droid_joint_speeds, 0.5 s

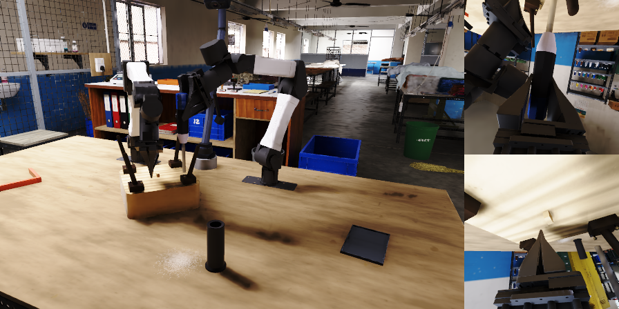R joints 46 23 83 46 96 12, 381 15 859, 40 25 -88, -53 85 0, 0. L joints 32 -24 108 32 93 -1, 365 124 1045, 79 -43 -43, 49 87 4, 34. Camera 1135 604 1220, -88 -37 -30, -39 92 2

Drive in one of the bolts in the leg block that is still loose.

[0.00, 0.00, 0.00, 0.00, 0.00, 0.00, 1.00, -0.01, -0.02, 0.05, -0.04, -0.01, 0.00, 0.68]
